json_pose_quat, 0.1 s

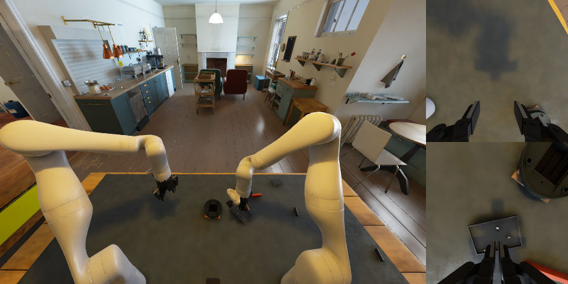R 381 -158 73, 2 -5 -100, 87 49 -1, 5. L 381 236 191, 0 0 -100, 79 -61 0, 56. Camera -72 0 843, 82 0 -58, 0 -100 0
{"right": {"position": [0.381, -0.158, 0.073], "rotation": [0.018, 0.507, 0.862, -0.016], "gripper": 0.005}, "left": {"position": [0.381, 0.236, 0.191], "rotation": [0.000, -0.898, -0.439, -0.002], "gripper": 0.056}}

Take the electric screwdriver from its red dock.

{"right": {"position": [0.380, -0.155, 0.050], "rotation": [0.022, 0.507, 0.862, -0.013], "gripper": 0.007}, "left": {"position": [0.375, 0.289, 0.203], "rotation": [0.000, -0.893, -0.451, -0.002]}}
